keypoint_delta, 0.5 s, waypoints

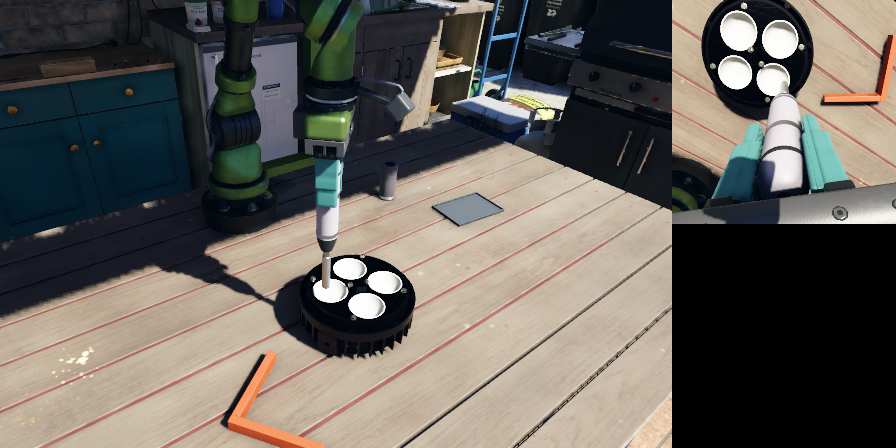R 2 320 569, 1 100 0, -15 0 -99, 32. Camera 590, 2 55 83, 100 -4 0

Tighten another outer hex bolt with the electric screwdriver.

R465504539494499470503500533
